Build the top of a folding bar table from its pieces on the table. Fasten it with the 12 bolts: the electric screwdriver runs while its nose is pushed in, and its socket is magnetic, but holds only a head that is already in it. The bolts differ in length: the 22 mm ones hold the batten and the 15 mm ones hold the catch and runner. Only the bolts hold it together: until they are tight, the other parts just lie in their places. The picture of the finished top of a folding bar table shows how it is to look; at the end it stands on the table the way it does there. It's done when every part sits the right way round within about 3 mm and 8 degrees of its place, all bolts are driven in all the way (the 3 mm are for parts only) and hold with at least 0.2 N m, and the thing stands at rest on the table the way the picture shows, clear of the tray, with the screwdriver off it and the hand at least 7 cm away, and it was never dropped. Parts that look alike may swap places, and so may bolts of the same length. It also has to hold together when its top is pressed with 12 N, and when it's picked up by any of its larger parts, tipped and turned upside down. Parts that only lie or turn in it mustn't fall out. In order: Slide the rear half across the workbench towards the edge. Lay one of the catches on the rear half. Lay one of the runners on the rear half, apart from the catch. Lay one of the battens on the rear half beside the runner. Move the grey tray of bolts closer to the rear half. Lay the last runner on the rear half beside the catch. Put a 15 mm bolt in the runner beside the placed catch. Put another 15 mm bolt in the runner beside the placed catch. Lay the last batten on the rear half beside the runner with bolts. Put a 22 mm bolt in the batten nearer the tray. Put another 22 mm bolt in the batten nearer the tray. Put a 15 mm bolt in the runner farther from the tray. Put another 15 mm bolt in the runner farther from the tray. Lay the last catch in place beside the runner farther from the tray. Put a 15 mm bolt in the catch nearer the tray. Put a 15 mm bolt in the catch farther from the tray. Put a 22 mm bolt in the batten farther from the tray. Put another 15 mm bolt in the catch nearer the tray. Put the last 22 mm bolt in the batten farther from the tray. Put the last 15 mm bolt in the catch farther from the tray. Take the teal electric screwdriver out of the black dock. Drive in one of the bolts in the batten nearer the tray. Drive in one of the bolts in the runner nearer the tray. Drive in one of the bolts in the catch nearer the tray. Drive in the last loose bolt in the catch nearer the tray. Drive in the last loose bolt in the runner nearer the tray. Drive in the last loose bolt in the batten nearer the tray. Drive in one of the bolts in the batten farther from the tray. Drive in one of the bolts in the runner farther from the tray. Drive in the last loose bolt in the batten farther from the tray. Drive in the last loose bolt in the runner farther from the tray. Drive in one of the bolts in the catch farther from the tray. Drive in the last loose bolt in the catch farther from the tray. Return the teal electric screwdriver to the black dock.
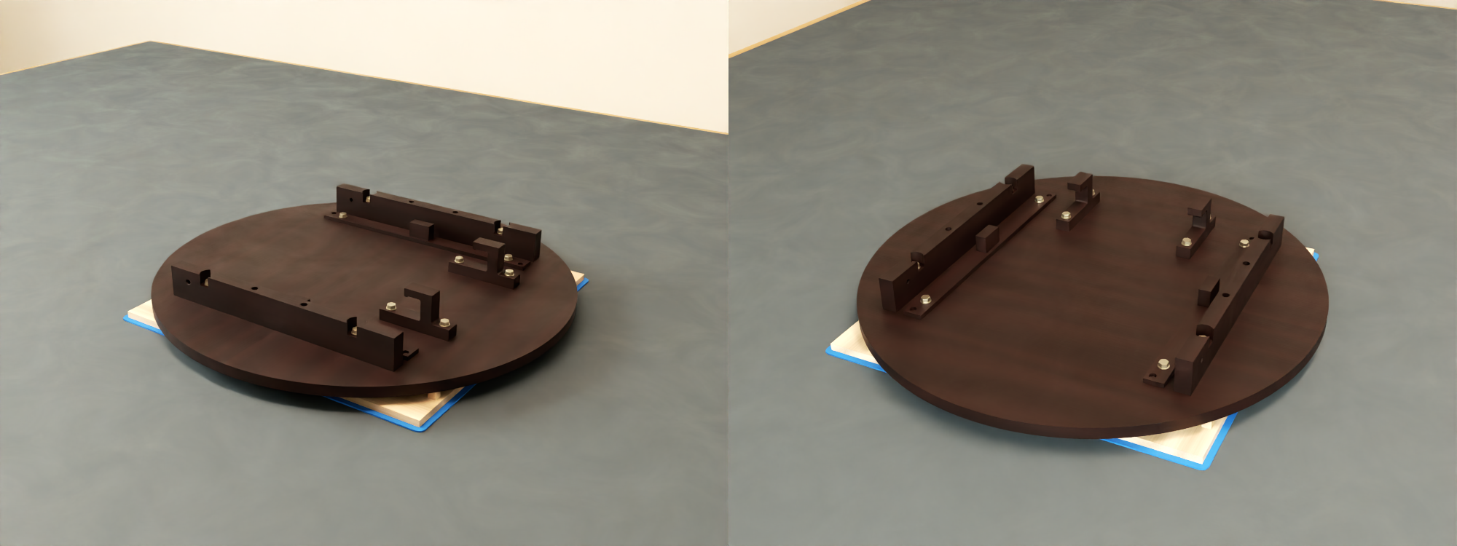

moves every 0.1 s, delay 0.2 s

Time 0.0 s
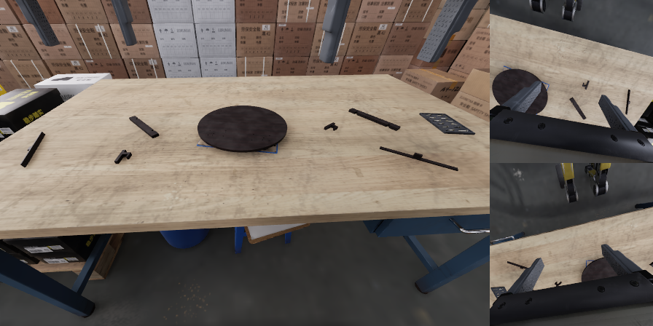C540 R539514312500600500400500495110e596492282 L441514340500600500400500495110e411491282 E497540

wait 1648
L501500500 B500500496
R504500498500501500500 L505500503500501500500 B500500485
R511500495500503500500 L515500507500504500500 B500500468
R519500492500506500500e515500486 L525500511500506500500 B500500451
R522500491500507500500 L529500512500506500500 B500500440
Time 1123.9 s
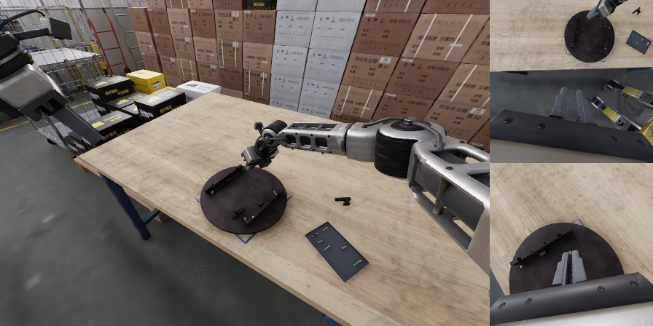C540 R503620387471588537584505554006e563548316 L432548327524594524569500428016e381517256 E487540

R496515506503497497500
R498511503
R499506501
R499502500
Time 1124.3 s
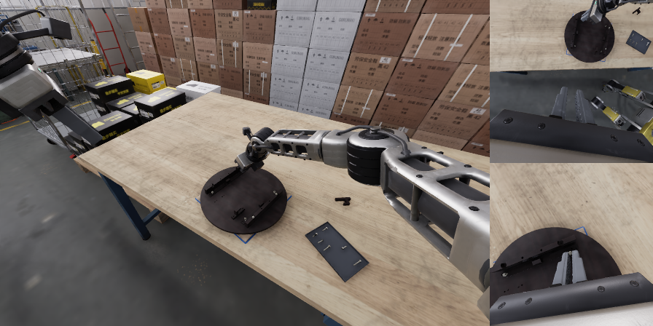C540 R501627391474587541580495560006e556552315 L432548327525594524569500428016e381517256 E487540

hold
hold
hold
hold
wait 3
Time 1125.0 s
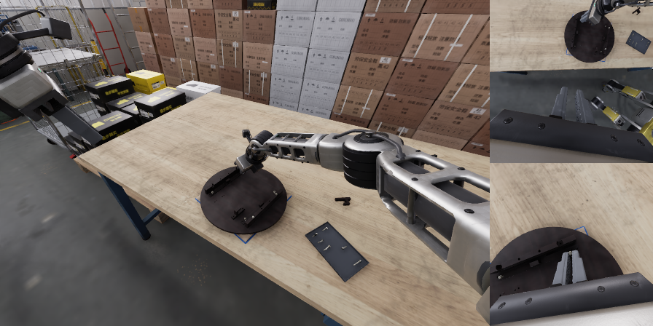C540 R500628391474587542580495560006e556553315 L432548327525594524569500428016e381517256 E487540

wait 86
R500500501
R500501502
R499502503
R498503503
R498503503
R499503502
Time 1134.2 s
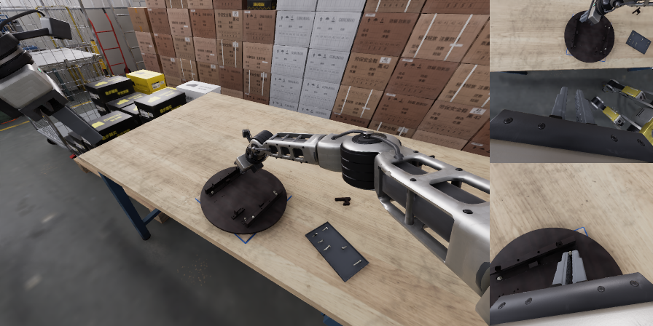C540 R500628392474587542580495560006e553554315 L432548327525594524569500428016e381517256 E487540

hold
hold
hold
R500500501
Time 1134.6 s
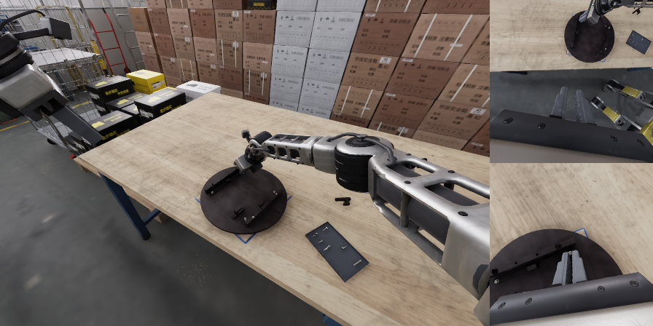C540 R500629393474587542580495560006e552554315 L432548327525594524569500428016e381517256 E487540

hold
hold
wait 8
R499501501
R499502501
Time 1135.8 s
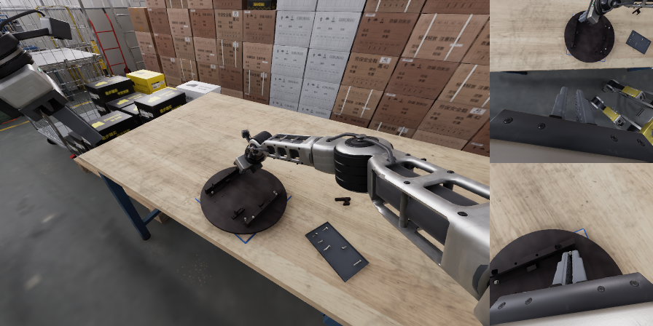C540 R500629393474587542580495560006e552555315 L432548327525594524569500428016e381517256 E487540

R500503500
hold
R501502499
hold
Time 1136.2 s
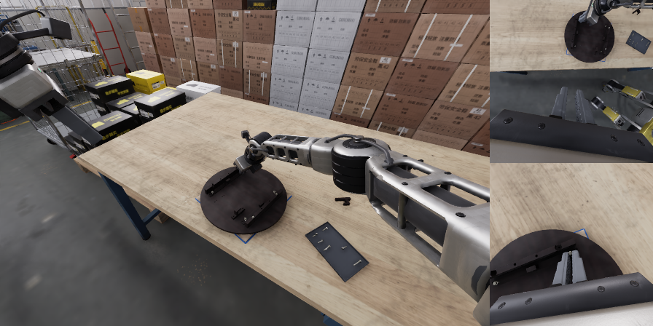C540 R500630393474587542580495560006e551555315 L432548327525594524569500428016e381517256 E487540

hold
R500500500
hold
hold
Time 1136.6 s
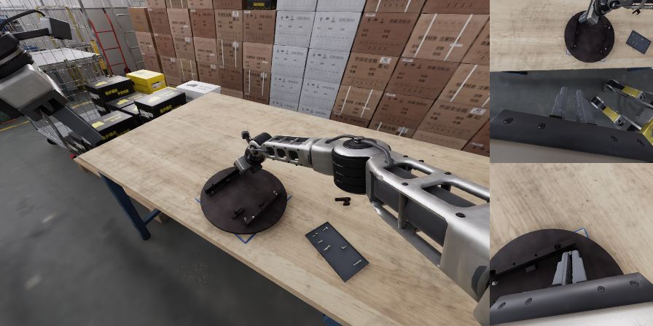C540 R500630393474587542580495560006e551555315 L432548327525594524569500428016e381517256 E487540

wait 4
R500501500
hold
R500502500
R500502500
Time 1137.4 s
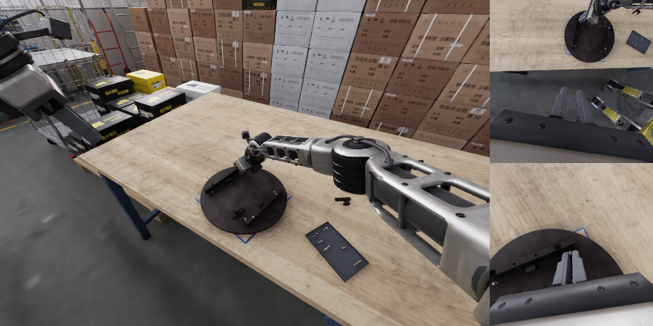C540 R500631393474587542580495560006e551555314 L432548327525594524569500428016e381517256 E487540

hold
hold
hold
hold
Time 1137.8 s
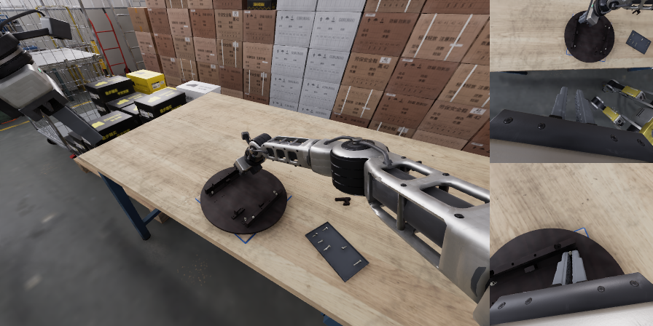C540 R500631393474587542580495560006e551556314 L432548327525594524569500428016e381517256 E487540

hold
hold
hold
hold
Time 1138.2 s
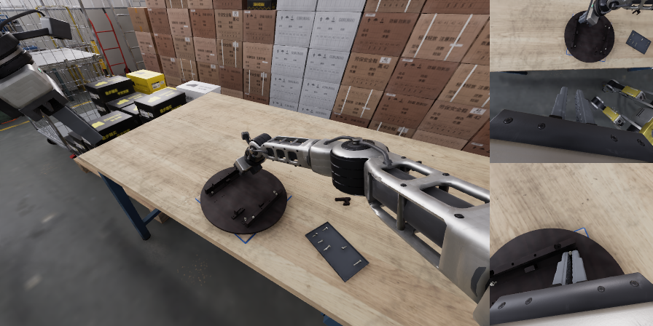C540 R500631393474587542580495560006e551556314 L432548327525594524569500428016e381517256 E487540

hold
R500500500500500500515
R500500500500500500505
hold
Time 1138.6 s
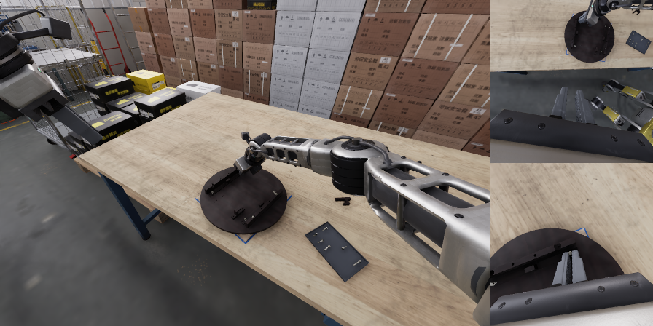C540 R500631393474587542580495560011e551556314 L432548327525594524569500428016e381517256 E487540

hold
hold
hold
hold
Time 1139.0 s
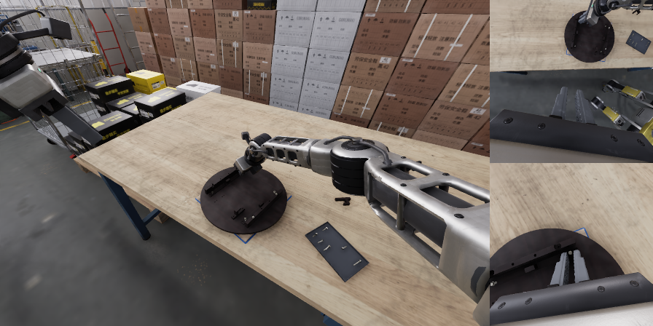C540 R500631393474587542580495560011e551556314 L432548327525594524569500428016e381517256 E487540

hold
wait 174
R500499500
R500497500
R501493500
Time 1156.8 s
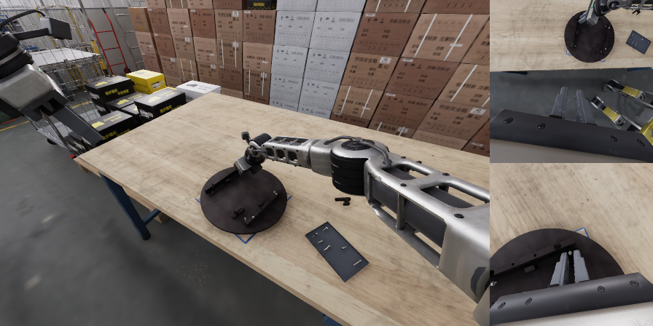C540 R500631393474587542580495560011e551556314 L432548327525594524569500428016e381517256 E487540

R501488498
R502484497500499499500
R505481497500499498500
R510481495499497496500
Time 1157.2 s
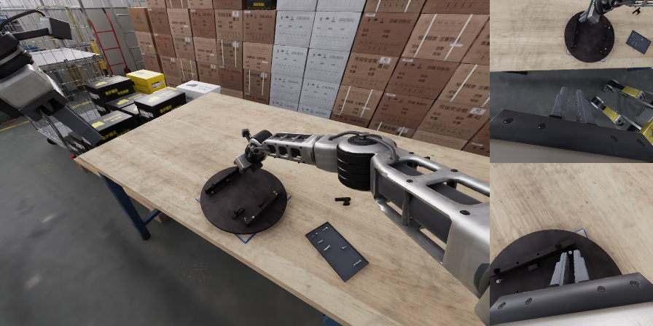C540 R500626392475587542580495560011e554552315 L432548327525594524569500428016e381517256 E487540

R519483492498494493500e520480503
R528486489498492490511
R537491486497490488500
R542495484496489486500
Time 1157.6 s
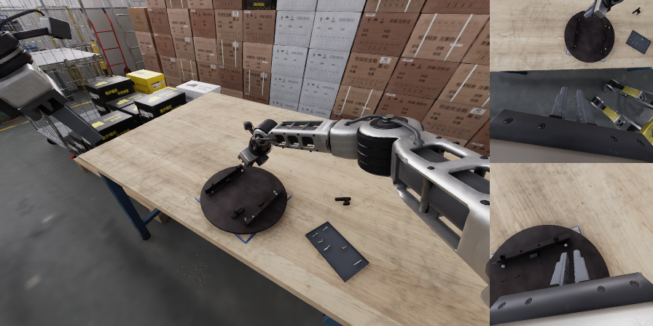C540 R508618389480590538574488566016e563544317 L432548327525594524569500428016e381517256 E487540

R544498483496488486500
R545500483495488487500
R546503484494488487500
R545503486494488487500
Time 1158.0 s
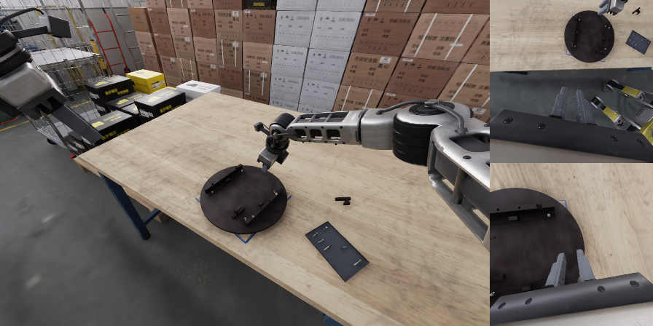C540 R527617382493595531558479579022e575539315 L432548327525594524569500428016e381517256 E487540

R544501486494488487500
R544500485493488488500
R543500486493488488500
R542502487492488488500
